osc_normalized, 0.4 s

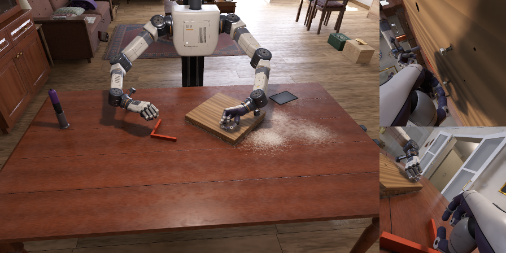R 684 -254 76, 29 55 -78, 37 69 62, 4, tips 18 33 106, 18 61 108, 7 44 74, -10 40 66, -21 39 60. L 759 86 51, 76 -46 -46, 58 80 15, 0, tips 18 -41 106, 19 -54 107, 6 -44 69, -10 -41 62, -21 -40 56. Base. Camera 1732 -163 856, -78 6 -62, 8 100 0

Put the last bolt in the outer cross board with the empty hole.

[0.000, 0.000, 0.000, 0.000, 0.000, 0.000, 0.91, 0.000, 0.000, 0.000, 0.000, 0.000, 0.000, 0.000, 0.000, 0.000, 0.000, 0.000, 0.000, 0.000, 0.000, 0.000, -0.009, -0.006, -0.002, 0.000, 0.000, 0.000, 1.00, 0.000, 0.000, 0.000, 0.000, 0.000, 0.000, 0.000, 0.000, 0.000, 0.000, 0.000, 0.000, 0.000, 0.000, 0.000, 0.000, 0.000, 0.000]
